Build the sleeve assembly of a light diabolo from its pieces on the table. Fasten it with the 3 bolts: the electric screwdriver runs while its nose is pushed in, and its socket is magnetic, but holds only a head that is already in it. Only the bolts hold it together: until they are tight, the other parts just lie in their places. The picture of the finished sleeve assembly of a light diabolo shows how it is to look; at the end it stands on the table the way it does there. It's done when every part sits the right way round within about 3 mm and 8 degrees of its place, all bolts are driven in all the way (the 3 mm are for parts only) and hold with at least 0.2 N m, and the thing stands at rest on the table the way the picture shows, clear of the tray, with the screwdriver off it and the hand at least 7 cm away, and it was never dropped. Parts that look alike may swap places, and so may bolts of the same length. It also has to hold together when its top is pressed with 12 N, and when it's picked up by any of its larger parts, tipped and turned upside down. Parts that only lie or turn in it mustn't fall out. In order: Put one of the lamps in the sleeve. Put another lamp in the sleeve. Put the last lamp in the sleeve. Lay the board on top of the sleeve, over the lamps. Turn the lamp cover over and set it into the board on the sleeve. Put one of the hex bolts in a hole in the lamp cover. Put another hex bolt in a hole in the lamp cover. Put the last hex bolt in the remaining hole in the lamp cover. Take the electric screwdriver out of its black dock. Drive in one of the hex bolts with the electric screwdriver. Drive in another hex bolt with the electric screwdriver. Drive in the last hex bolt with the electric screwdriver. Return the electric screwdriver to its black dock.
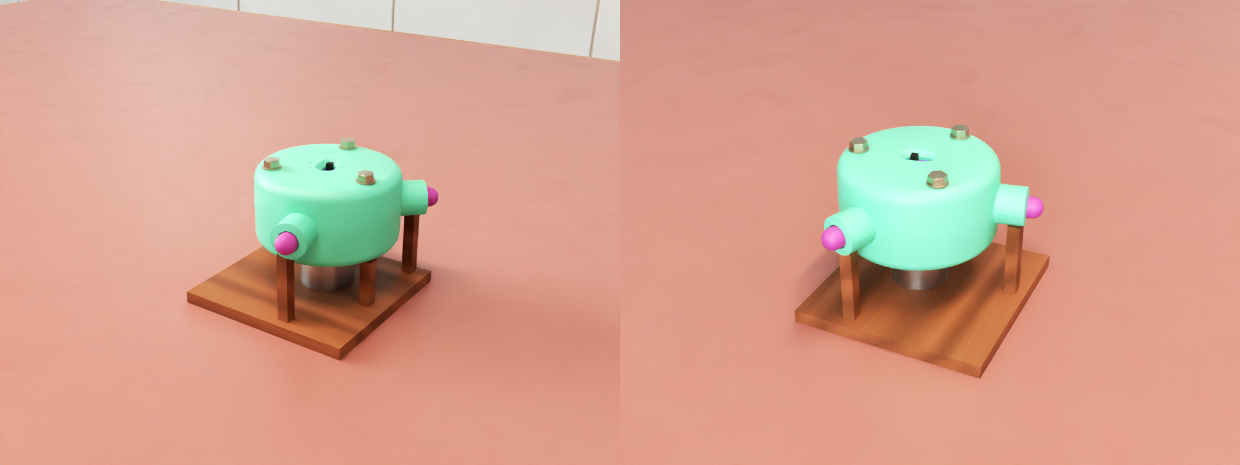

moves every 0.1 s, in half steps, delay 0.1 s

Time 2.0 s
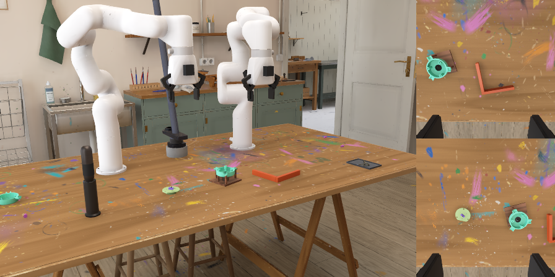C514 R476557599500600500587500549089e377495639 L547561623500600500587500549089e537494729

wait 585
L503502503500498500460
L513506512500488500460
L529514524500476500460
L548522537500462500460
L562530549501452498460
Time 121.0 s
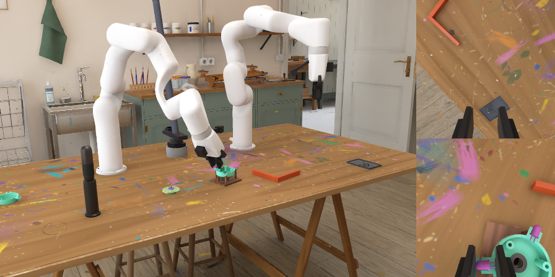C514 R503619607531584544583499444023e425501637 L604561638500600500510500600028e532494717

R501502498
R501504498
R499504502
hold
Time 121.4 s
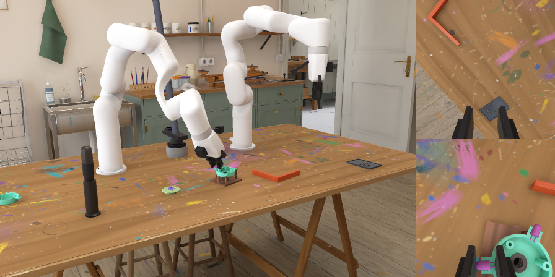C514 R503619607531584544583499444023e425501637 L604561638500600500510500600028e532494717

hold
R499504502502500501500
hold
hold
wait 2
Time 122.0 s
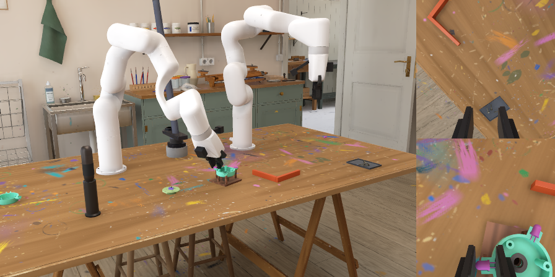C514 R503619607531584545583499444023e425501637 L604561638500600500510500600028e532494717

hold
hold
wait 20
R499504502500500500505
hold
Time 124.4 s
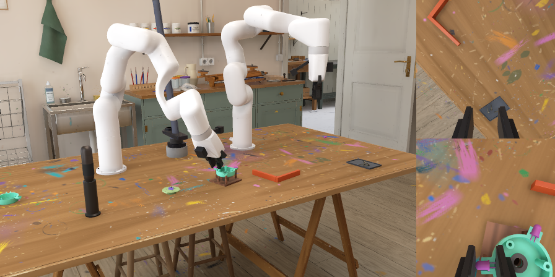C514 R503619607531584545583499444023e425501637 L604561638500600500510500600028e532494717

hold
hold
hold
hold
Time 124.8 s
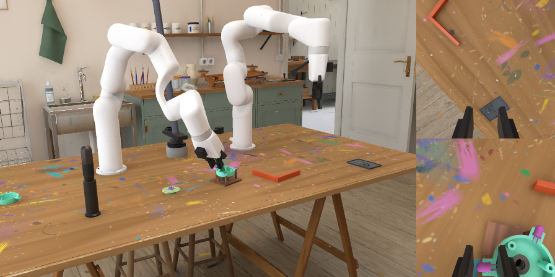C514 R503620607531584545583499444028e426501637 L604561638500600500510500600028e532494717

hold
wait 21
R500500500500500500492
hold
hold
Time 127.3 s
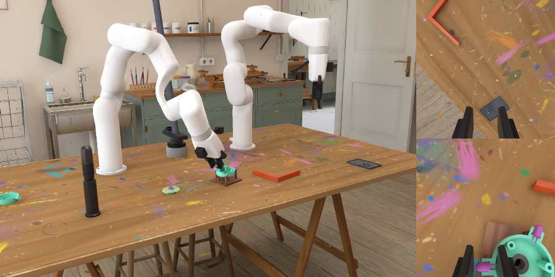C514 R503620607531584545583499444024e426501637 L604561638500600500510500600028e532494717

hold
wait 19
R500500500499500502500
R500498500498500501500
R500498500495500505500
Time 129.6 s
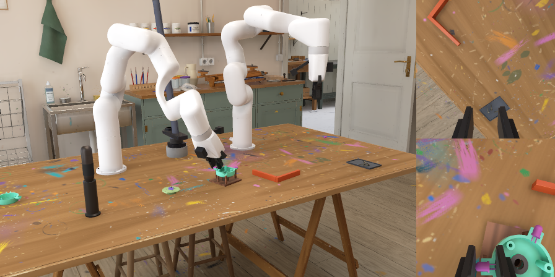C514 R503620607531584544583499444023e426501637 L604561638500600500510500600028e532494717

R500498500490500508500
R502500501488500507500
R502500501490500506500
R501502502493500504500
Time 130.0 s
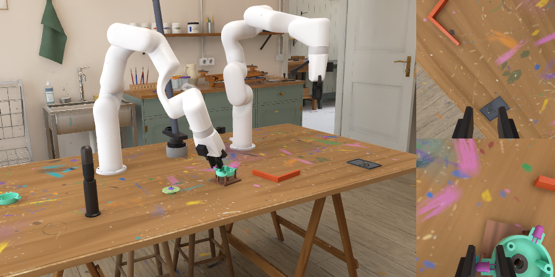C514 R503620607526589538583500444023e424501638 L604561638500600500510500600028e532494717

R501502502
R499504502
hold
hold
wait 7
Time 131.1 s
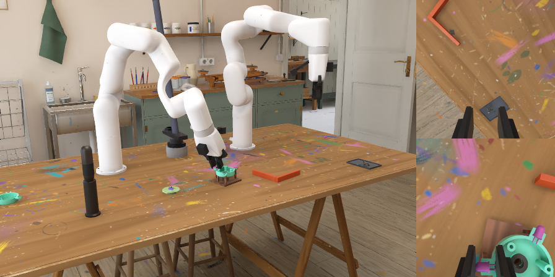C514 R503620607526589536583499444023e424501639 L604561638500600500510500600028e532494717

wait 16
R500502500502500501506
hold
hold
hold
hold
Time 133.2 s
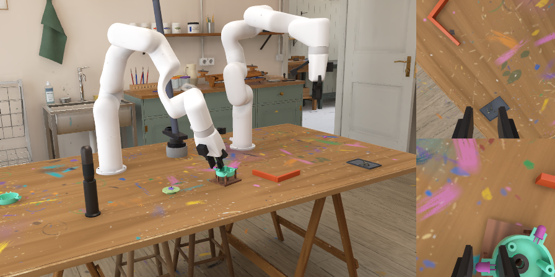C514 R503620607525589537583500444029e425501639 L604561638500600500510500600028e532494717

hold
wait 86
R500502500500500500492
hold
hold
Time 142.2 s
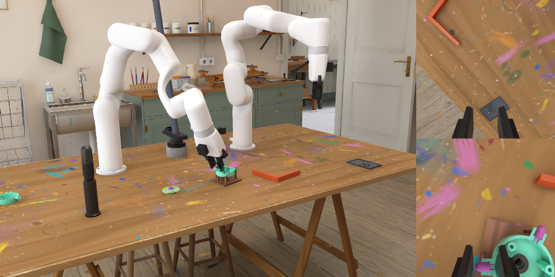C514 R503620607526589537583499444029e425501639 L604561638500600500510500600028e532494717

hold
hold
hold
hold
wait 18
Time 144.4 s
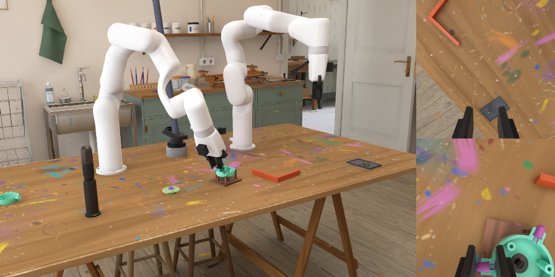C514 R504620607526589537583499444023e425501639 L604561638500600500510500600028e532494717

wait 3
R499500502498500501500
R499498502495500503500
R498498501492500506500
R500500500490500508500
R502500501488500507500
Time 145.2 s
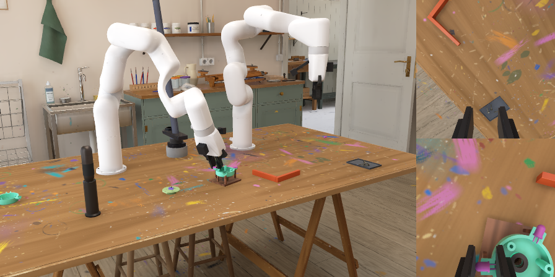C514 R503620608524591534583499444023e424500639 L604561638500600500510500600028e532494717

R502502501490500506500
R502502501495500505500
R500504500
hold
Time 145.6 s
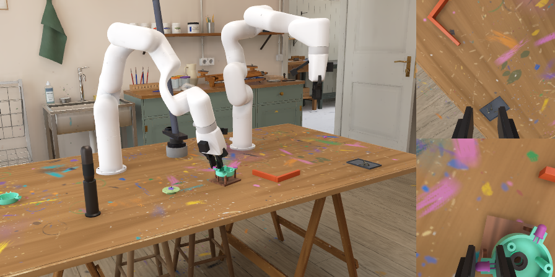C514 R503620608520594528583500444023e423500641 L604561638500600500510500600028e532494717

hold
hold
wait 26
R500504500500500500505
hold
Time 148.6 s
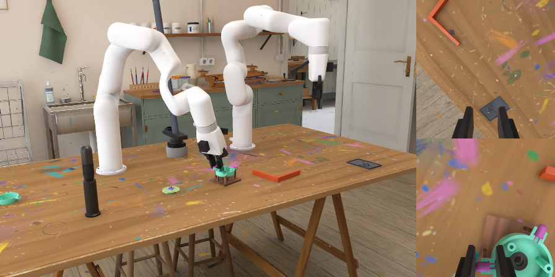C514 R503620608520594528583500444023e423500641 L604561638500600500510500600028e532494717

hold
hold
hold
hold
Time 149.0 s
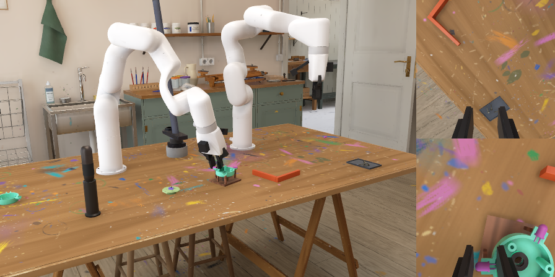C514 R503620608520594528583499444028e423500641 L604561638500600500510500600028e532494717

hold
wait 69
L500500500500498500504
R499488498 L504502507500490500500
R495470495 L508506517500478500500
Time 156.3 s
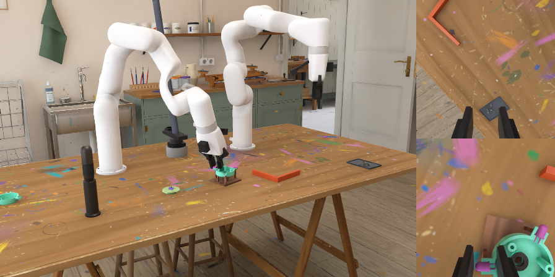C514 R503620608520594528583500444028e424500641 L604561638500600500509500600032e532494717

R485448479498500501500 L512514532500462500500
R466440464495500503500 L514520543500448500500
R446436445495500505500 L519522553501436498500e471502501
R433444439494500507500 L523522556501432498500
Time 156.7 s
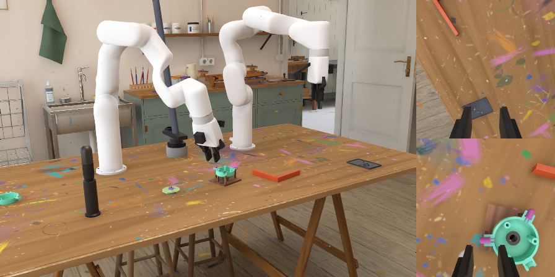C514 R499610603519595526583499444028e415497639 L607564645500600500479500598032e530494718

R428446436492500506500 L522524557501430498500
R426450437492500506500 L522526559500428500500
R427448433492500506500 L522524559501426498500
R428450436492500508500e430502484 L518524556501428498500
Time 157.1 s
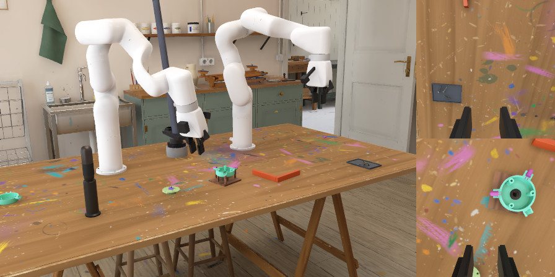C514 R484599590516597521582499443028e398494633 L611568657500600501434500575032e525495718

R428446434492500508500 L518524558501428498500
R428444429492500506500 L517524560499428498500e478506488
R429446432492498508500 L518526558499430498500
R427446431492500508500 L516524556501430498500
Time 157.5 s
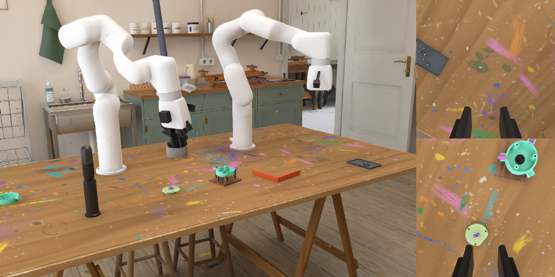C514 R469589576512598515583499444028e384495631 L615573669501600501406501533032e521495717

R430446434492500508500 L516524558500428500500
R429444432494500507500 L520522559499428498500
R429442432492498506500 L521524561499428498500e496502484
R429444430492500506500 L522524559501430498500
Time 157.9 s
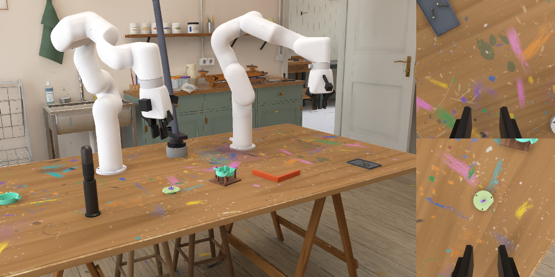C514 R455578563508599510583499444028e377496632 L619579681501600501402501482032e519496715

R431446432492500508500 L522522559501428498500
R433448433492500508500 L522524559499428498500
R434452437492500506500e501500496 L522522559499428498500
R436454438492500506500 L519522561499428498500
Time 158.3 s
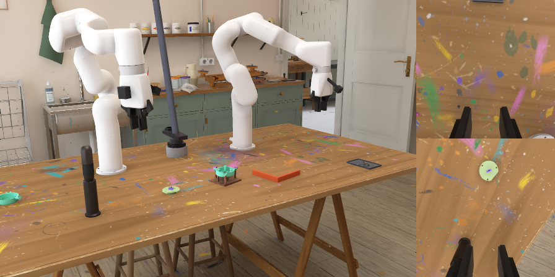C514 R441567549503600504583499444028e375496633 L623583693502600501423502436032e520496713

R447464449 L520520559501428498500e512500485
R464476464497500505500 L520522559501428498500
R478488480 L518524556499430498500
L518524558499430496500
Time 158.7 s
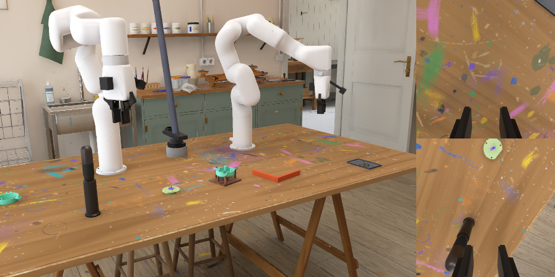C514 R431561540500600500583500444028e376496632 L627588705502600502465502406032e524496710

L520524559499428496500
L522526557499428498500
L522526557499428498500
L523524556499428498500
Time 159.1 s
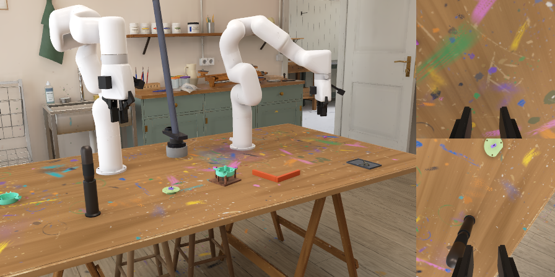C514 R430560540500600500583500444028e377496632 L631593717502600501515501401032e529495711

L522524557499426496500
L520524557499428496500e534498511
L521522555499430498500
L520522557499428498500
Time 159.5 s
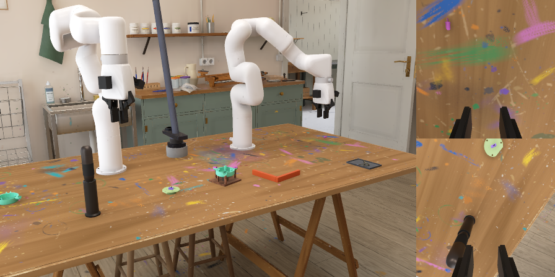C514 R430560540500600500583500444028e377496632 L636598728504600502562499421032e536494714

L518524556499428496500
L516526556499430496500
L516528558499428496500
L518530558497428497500
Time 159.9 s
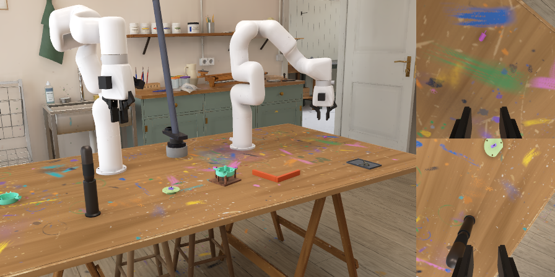C514 R430560540500600500583500444028e377496632 L640603740504600503592497462032e544494719

L520530557497428497500
L520526557497428495500
L521524555499428496500
L519524555499430498500
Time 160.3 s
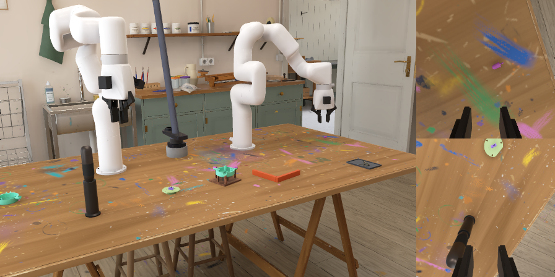C514 R430560540500600500583500444028e377496632 L644609752505600503599495513032e551495728

L516534550497436497500
L511544546497444497500e529516547
L506552531499464498500
L508552519501480498500
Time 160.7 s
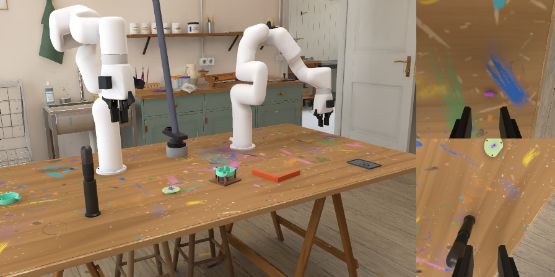C514 R430560540500600500583500444028e377496632 L647616762505600503585494553032e558498737

L507548504
L501542502
L502528499
hold
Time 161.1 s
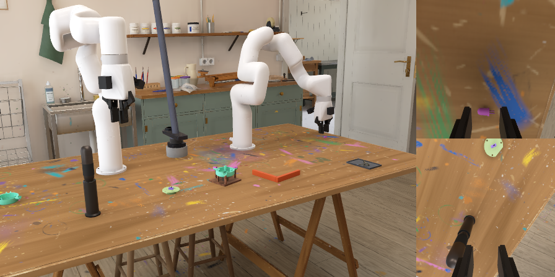C514 R430560540500600500583500444028e377496632 L648626763505600503582494557032e563502743

hold
hold
hold
hold
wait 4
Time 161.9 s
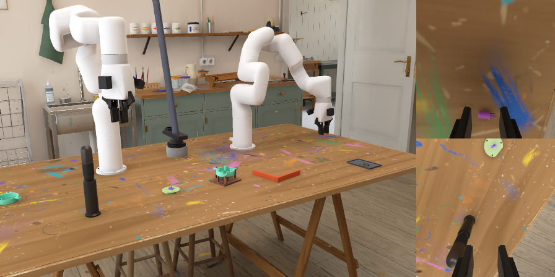C514 R430560540500600500583500444028e377496632 L648626763505600504582494557032e564502743

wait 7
L500500500502500501500
L502502499509500506500
L505502497520500511500
L505502497526502517500
L502502499530502520500
